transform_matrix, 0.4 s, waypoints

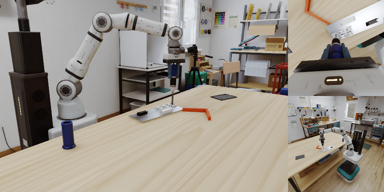R 417 -447 945, 0 1 -100, -89 46 0, 33. Base. Camera -601 -1089 1147, 74 62 -25, 64 -77 0
matrix: -0.461 -0.887 0.002 0.417 -0.887 0.461 0.006 -0.447 -0.007 0.001 -1.000 0.945; gripper: 0.033
base: 0.000 0.000 0.000

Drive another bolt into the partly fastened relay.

matrix: -0.461 -0.887 0.003 0.417 -0.887 0.461 0.006 -0.445 -0.007 0.000 -1.000 0.943; gripper: 0.000
base: 0.000 0.000 -0.001
